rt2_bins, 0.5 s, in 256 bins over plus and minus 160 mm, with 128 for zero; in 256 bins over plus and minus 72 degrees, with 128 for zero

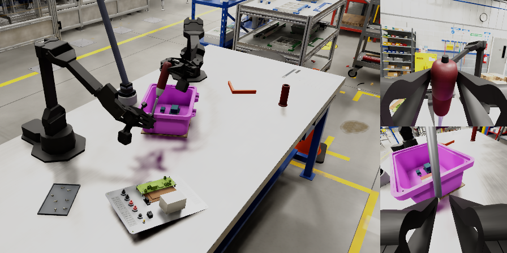R 351 -236 125, -2 84 -54, 100 -2 -6, 18. L 356 -141 313, -10 -98 18, -99 10 2, 35. Camera 1162 -1195 852, -47 72 -52, 83 56 3

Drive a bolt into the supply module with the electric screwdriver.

0 128 123 131 128 128 128 187 128 128 128 128 128 128 159
